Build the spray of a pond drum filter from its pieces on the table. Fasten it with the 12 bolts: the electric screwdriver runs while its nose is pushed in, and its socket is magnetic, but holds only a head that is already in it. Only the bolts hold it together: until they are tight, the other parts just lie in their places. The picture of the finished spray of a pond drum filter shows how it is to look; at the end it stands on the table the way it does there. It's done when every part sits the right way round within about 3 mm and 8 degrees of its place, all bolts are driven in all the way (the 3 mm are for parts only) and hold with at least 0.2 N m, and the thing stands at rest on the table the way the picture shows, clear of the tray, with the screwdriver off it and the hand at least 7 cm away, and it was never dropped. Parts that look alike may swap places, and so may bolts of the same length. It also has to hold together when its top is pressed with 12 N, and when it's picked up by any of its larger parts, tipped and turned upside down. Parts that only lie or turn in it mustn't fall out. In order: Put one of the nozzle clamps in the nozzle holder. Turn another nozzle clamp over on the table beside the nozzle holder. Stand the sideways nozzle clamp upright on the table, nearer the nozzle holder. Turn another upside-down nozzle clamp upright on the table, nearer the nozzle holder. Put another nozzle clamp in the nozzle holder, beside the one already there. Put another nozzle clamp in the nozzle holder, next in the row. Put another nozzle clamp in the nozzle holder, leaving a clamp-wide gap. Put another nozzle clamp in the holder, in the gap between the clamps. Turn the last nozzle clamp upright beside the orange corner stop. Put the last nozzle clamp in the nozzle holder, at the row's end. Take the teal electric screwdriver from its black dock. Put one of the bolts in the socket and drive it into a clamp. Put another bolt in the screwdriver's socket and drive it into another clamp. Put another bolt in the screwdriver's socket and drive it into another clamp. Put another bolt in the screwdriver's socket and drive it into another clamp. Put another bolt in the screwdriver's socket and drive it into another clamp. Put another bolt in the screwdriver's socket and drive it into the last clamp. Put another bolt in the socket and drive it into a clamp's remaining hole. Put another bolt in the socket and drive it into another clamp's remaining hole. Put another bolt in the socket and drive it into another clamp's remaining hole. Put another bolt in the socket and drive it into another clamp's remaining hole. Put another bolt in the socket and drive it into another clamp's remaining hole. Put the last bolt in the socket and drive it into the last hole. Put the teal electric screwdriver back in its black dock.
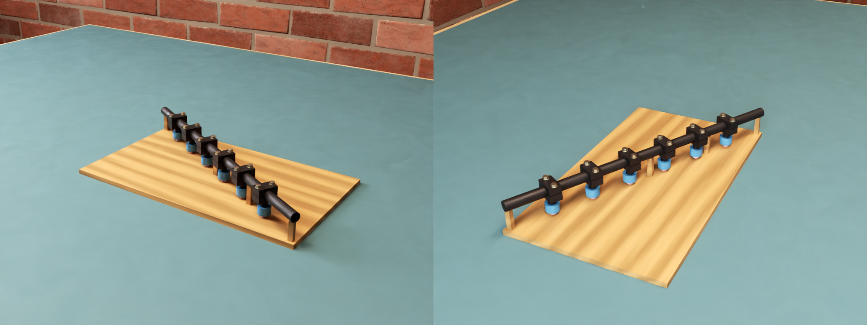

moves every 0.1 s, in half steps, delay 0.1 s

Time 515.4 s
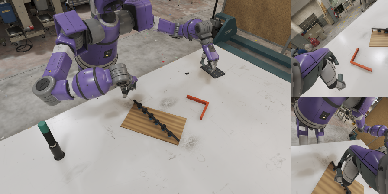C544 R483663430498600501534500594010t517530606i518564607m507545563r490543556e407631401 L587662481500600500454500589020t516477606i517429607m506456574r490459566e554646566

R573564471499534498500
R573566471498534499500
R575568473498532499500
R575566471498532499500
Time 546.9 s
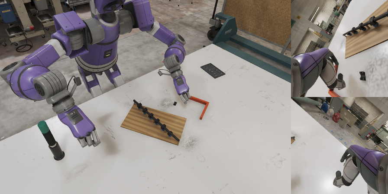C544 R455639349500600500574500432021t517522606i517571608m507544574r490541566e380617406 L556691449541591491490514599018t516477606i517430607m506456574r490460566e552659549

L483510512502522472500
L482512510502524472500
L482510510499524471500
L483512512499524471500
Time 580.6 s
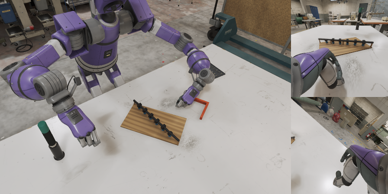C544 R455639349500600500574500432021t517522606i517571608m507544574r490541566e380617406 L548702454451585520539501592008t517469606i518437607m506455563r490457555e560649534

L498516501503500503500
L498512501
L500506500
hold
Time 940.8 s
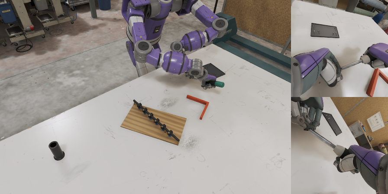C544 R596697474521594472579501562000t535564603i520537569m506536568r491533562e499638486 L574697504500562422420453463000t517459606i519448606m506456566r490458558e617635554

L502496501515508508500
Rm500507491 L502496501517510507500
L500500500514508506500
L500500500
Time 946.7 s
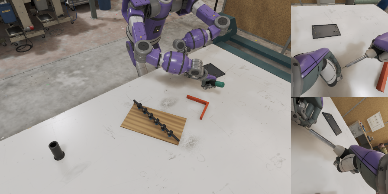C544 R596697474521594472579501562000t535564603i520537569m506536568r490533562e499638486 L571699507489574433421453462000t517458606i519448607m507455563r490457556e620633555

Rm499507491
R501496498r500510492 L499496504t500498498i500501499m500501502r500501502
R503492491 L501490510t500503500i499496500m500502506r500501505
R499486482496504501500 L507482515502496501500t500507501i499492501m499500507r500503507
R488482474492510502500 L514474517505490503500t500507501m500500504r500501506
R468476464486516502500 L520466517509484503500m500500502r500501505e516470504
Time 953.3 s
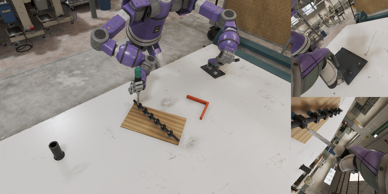C544 R479659435415501447553502415000t535564603i520537569m505537568r491534562e441626498 L615699524500600503520503402003t517466606i518439608m506456574r490460566e629626564

Rm500507491
R501500502
hold
hold
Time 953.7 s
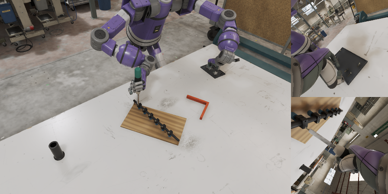C544 R479659435415502447553502415000t535564603i520537569m505536568r491534562e441626498 L615699524500600503520503402003t517466606i518439608m506456574r490460566e629626564

R500498500
hold
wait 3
R501502502
R501504502m500507490
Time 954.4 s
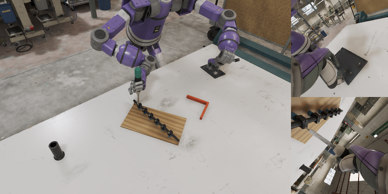C544 R479659435415502447553502415000t535564603i520537569m505536568r491534562e441626498 L615699524500600503520503402003t517466606i518439608m506456574r490460566e629626564

R501506502
R502506499
R501504498
R499502498
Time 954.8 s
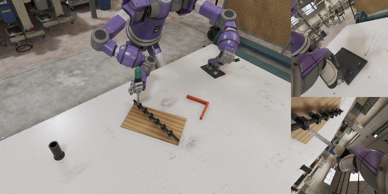C544 R480660435415501447553502415000t535564603i520537569m505536567r491534562e442627498 L615699524500600503520503402003t517466606i518439608m506456574r490460566e629626564

R498500501501500498500m500508492
R497500503
R497500503
R497500503
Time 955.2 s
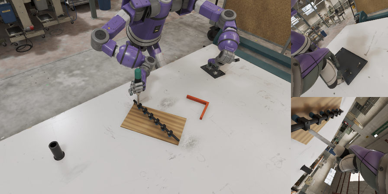C544 R479660435415502447553502415000t535564603i520537569m505536567r491534562e441627498 L615699524500600503520503402003t517466606i518439608m506456574r490460566e629626564

R499498504
R499498504i502508487
Rm500508493
R498500501
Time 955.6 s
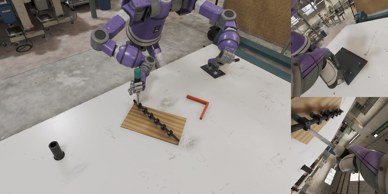C544 R479660436415502447553502415000t535564603i520537569m506536567r491534562e441627498 L615699524500600503520503402003t517466606i518439608m506456574r490460566e629626564

Re501494496
hold
Rm500508492
hold
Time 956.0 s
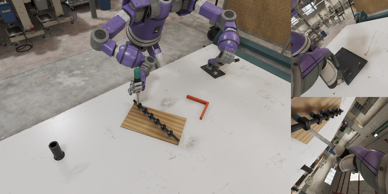C544 R479660436415502447553502415000t535564603i520537569m506536568r491534562e441626498 L615699525500600503520503402003t517466606i518439608m506456574r490460566e630627564

hold
hold
Ri501508488
hold
hold
Rm500507491
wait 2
R500500500
R502500499
hold
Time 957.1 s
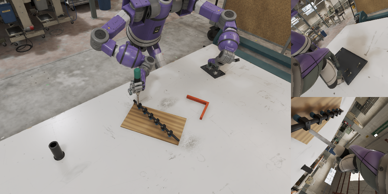C544 R479660436415502447553502415000t535564603i520537569m506536568r491534562e441626498 L615699524500600503520503402003t517466606i518439608m506456574r490460566e630627564

R501500498
R501500498
R503500497
hold
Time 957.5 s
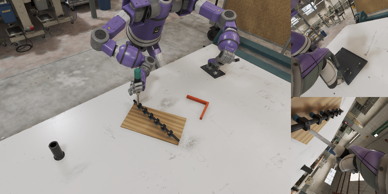C544 R479660436415502447553502415000t535564603i520537569m506536568r491534562e441626497 L615699524500600503520503402003t517466606i518439608m506456574r490460566e630627564

Ri501509488
hold
Rm500507490
hold
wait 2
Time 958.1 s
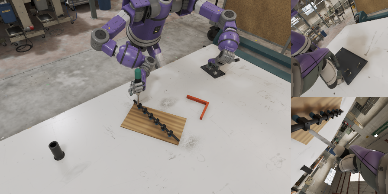C544 R479660435415502447553502415000t535564603i520537569m506536567r491534562e442626497 L615699524500600503520503402003t517466606i518439608m506456574r490460566e630627564

hold
Rm499508492
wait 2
R500500500
R498504501m500508493
R496506499
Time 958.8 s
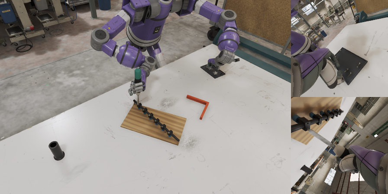C544 R479661435415502447553502415000t535564603i520537569m505536567r491534562e442626497 L615699524500600503520503402003t517466606i518439608m506456574r490460566e630627564

R496508499
R498510499
R498510501
Rm501508492
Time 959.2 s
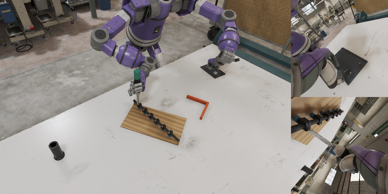C544 R479661435415503447553502415000t535564603i520537569m505536568r491534562e441626497 L615699524500600503520503402003t517466606i518439608m506456574r490460566e630627564

hold
R499508498i501508487
hold
hold
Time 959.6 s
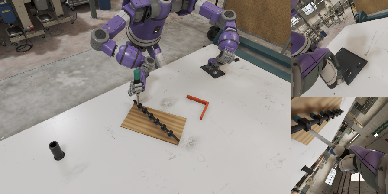C544 R479662435415504447553502415000t535564603i520537569m506536568r491534562e441627498 L615699525500600503520503402003t517466606i518439608m506456574r490460566e630627564

Rm500508492
hold
hold
hold
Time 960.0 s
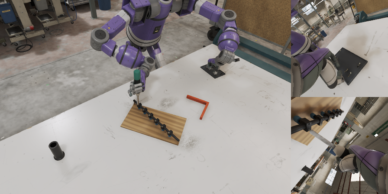C544 R479662435416504447553502416000t535564603i520537569m506536568r491534562e441627497 L615699525500600503520503402003t517466606i518439608m506456574r490460566e630627564

hold
hold
R499508502
Rm500507491
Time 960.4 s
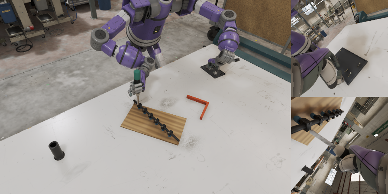C544 R479662435416504447553502416000t535564603i520537569m506536568r491534562e441627497 L615699525500600503520503402003t517466606i518439608m506456574r490460566e630627564

hold
R500506500
hold
R500508500
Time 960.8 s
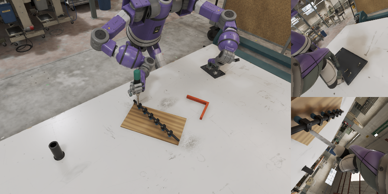C544 R479662435415504447553502415000t535564603i520537569m505536568r491534562e441627498 L615699524500600503520503402003t517466606i518439608m506456574r490460566e630627564

hold
hold
hold
hold
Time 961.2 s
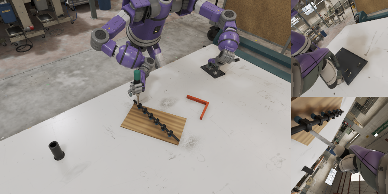C544 R479662435416504447553502415000t535564603i520537569m505536568r491534562e441627497 L615699525500600503520503402003t517466606i518439608m506456574r490460566e630627564

hold
Ri502508488
hold
hold
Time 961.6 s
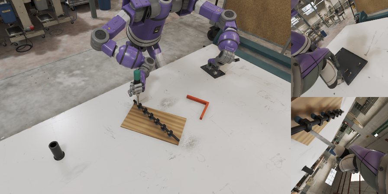C544 R479662435416504447553502415000t535564603i520537569m505536568r491534562e441627497 L615699525500600503520503402003t517466606i518439608m506456574r490460566e630627564

Rm500508492
hold
hold
R500508500
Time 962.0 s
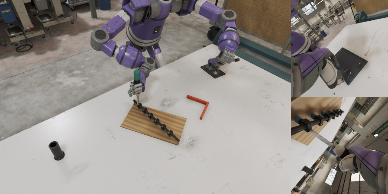C544 R479662435416504447553502415000t535564603i520537569m505536567r491534562e441627497 L615699524500600503520503402003t517466606i518439608m506456574r490460566e630627564

hold
hold
Rm500508493
hold
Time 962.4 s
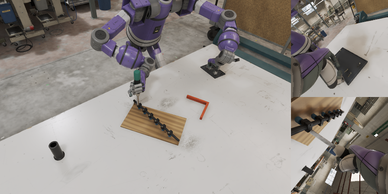C544 R479662435416504447553502416000t535564603i520537569m505536567r491534562e441627497 L615699525500600503520503402003t517466606i518439608m506456574r490460566e630627564

hold
hold
Ri501509488
Rm500508492
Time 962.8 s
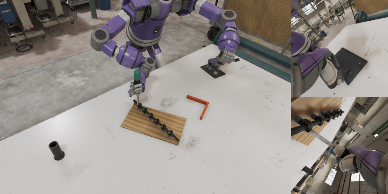C544 R479662435416504447553502416000t535564603i520537569m505536568r491534562e441627497 L615699525500600503520503402003t517466606i518439608m506456574r490460566e630627564

hold
R500508500
hold
hold
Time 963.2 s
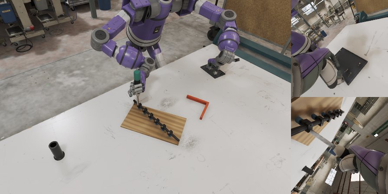C544 R479663435416504447553502416000t535564603i520537569m505536568r491534562e442627497 L615699525500600503520503402003t517466606i518439608m506456574r490460566e630627564

hold
hold
hold
hold
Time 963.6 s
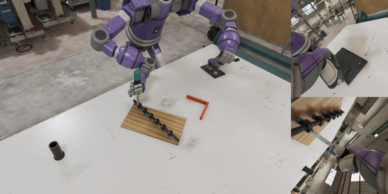C544 R479663435416504447554502416000t535564603i520537569m505536568r491534562e442627497 L615699525500600503520503402003t517466606i518439608m506456574r490460566e630627564

hold
hold
hold
R498508501
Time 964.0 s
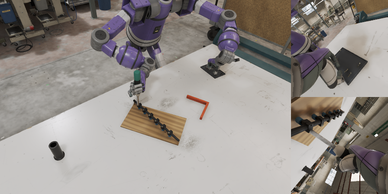C544 R479663435416504447553502416000t535564603i520537569m505536568r491534562e442627497 L615699525500600503520503402003t517466606i518439608m506456574r490460566e630627564

Rm500507491
hold
hold
R500506500r500509490
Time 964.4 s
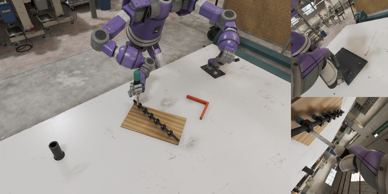C544 R479663435416504446554502416000t535564603i520538569m505537568r490534563e441627497 L615699525500600503520503402003t517466606i518439608m506456574r490460566e630627564

hold
hold
hold
hold
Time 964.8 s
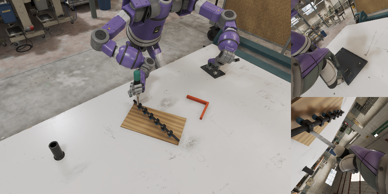C544 R479663435416504446554502416000t535564603i520538569m505536567r491534562e441627498 L615699525500600503520503402003t517466606i518439608m506456574r490460566e630627564

hold
Ri501508487
hold
hold
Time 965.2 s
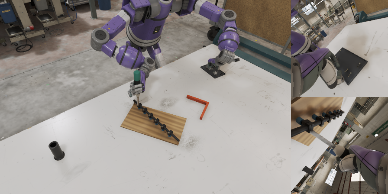C544 R479663435416504447554502416000t535564603i520537569m505536567r491534562e441627497 L615699525500600503520503402003t517466606i518439608m506456574r490460566e630627564

Rm500508493
Rr499509490
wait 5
Ri502508487
hold
hold
hold
hold
Rm501509493r499510491
hold
hold
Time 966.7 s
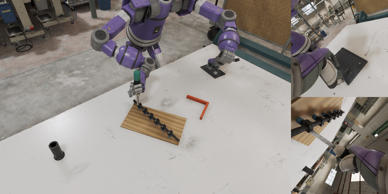C544 R479663435416504447554502416000t535564603i520537569m506536568r491534562e441627497 L615699525500600503520503402003t517466606i518439608m506456574r490460566e630627564

Ri501508487
Rm500508493
hold
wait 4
Rm499508492
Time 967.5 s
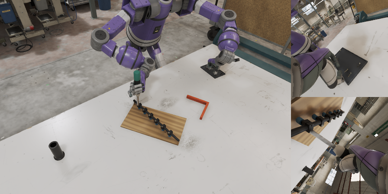C544 R479663435416504447553502416000t535564603i520537569m505536568r490534562e441627497 L615699525500600503520503402003t517466606i518439608m506456574r490460566e630627564

hold
hold
hold
Rm500507491
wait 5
Rm501508493
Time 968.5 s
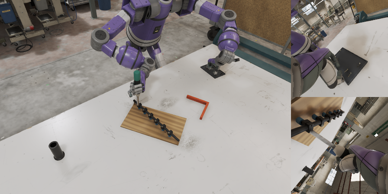C544 R479663435416504447553502415000t535564603i520537569m505536567r490534562e442627497 L615699525500600503520503402003t517466606i518439608m506456574r490460566e630627564

Rr500510491
hold
R503504495504500505500 L502504501
R507502489509500510500 L507508502
R515502481517500514500 L513514502
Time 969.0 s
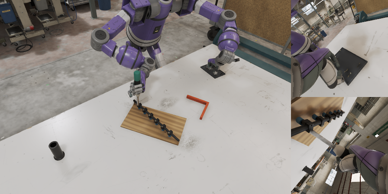C544 R479663434416504447553504416000t535564603i520537569m506536567r491534562e442627497 L615699525500600503520503402003t517466606i518439608m506456574r490460566e630627564

R520502475522500518500 L515518502
R522504470527500521500i501509488 L511522503
R524508470528500523500m500509493 L507520502
R523510472525500521500 L504516499
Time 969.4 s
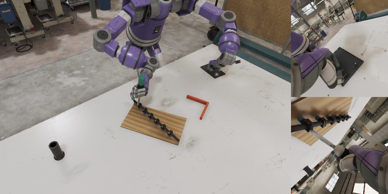C544 R483663429415503447552525418000t535564603i520537569m506536567r491534562e445627495 L618703525500600503520503402003t517466606i518439608m506456574r490460566e630629564

R520508475522500518500 L502510499
R514504483514500512500
R510496491506500506500m499508493r499509491
R506484492 L500500500
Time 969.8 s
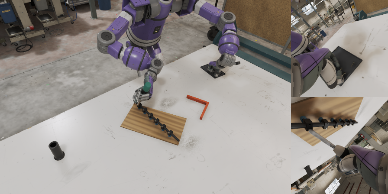C544 R486664425415501448548542423000t535564603i520538569m506536568r491534562e451627492 L618705525500600503520503402003t517466606i518439608m506456574r490460566e629630564

R507472489i501508487
R505472490e503484497
R506478492
R503488495
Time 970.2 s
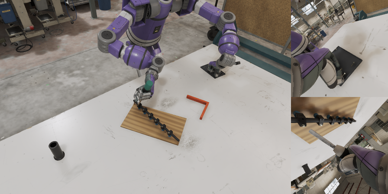C544 R487659423415500448547542422000t535564603i520537569m505536568r491534562e452625491 L618705525500600503520503402003t517466606i518439608m506456574r490460566e629630564

hold
hold
hold
Rm500509493
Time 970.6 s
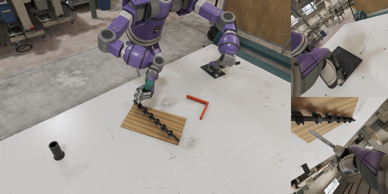C544 R488658422415500448547542423000t535564603i520537569m505536568r491534562e452624491 L618705525500600503520503402003t517466606i518439608m506456574r490460566e629629564

hold
L500502500
hold
hold
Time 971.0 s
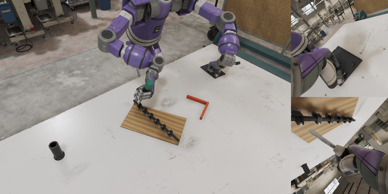C544 R488658422415500448547542423000t535564603i520537569m505537568r491534562e452624491 L618705525500600503520503402003t517466606i518439608m506456574r490460566e629629564

Rm501508492 L500504500
hold
L500502500
hold
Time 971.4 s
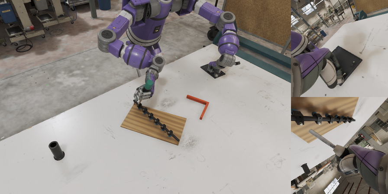C544 R488658422415500448547542422000t535564603i520537569m506537569r491534562e452624491 L618705525500600503520503402002t517465606i518440608m506456574r490460566e629630564

hold
Rr499509491 Lt501501501
Rm500507491 Lt501502501
hold
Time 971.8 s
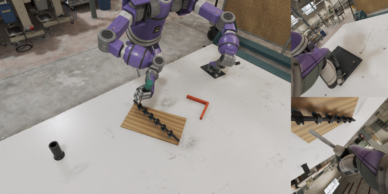C544 R488658422415500448547542423000t535564603i520537569m506537569r491534562e452624491 L618705525500600503520503402003t517466606i518440608m506456574r490460566e629630564

Lt501500500i500501499
Lt500497499i500504499m500500499r500500498
Rm499508492 Lt501495498i501505498m500500497r500500497
Lt500496498r500500497
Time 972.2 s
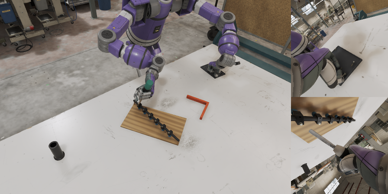C544 R488658422415500448547542423000t535564603i520537569m506536567r491534562e452624491 L618705525500600503520503402000t518464605i518442607m506456573r490460565e629630564

R501498502501500498500 L500502500t500497499m500500497r500500497
Lt500498500i500502500m500500497r500500497
R500498500m500508493 Lt500498500i500502500m500500497r500500497
L502500499t500498500i500502500m500500497r500499497
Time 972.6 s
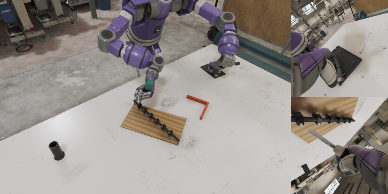C544 R488658423415500448548542423000t535564603i520537569m505536567r491534562e452624491 L618706525500600503520503402000t518460604i519445606m507456569r490460561e629630564

Li500502500m500500497r500499497
Lt500498499m500500497
L499502498t500497499i500503499m500500497r500499498
hold
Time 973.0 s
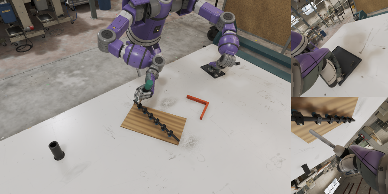C544 R488658422415500448548542423000t535564603i520537569m505536567r491534562e452624491 L618706525500600503520503402000t518460604i519446606m507456565r490459558e629630564

Lm500499498r500499499
Lr500499499
Li501503499r500499499
Rm500509493
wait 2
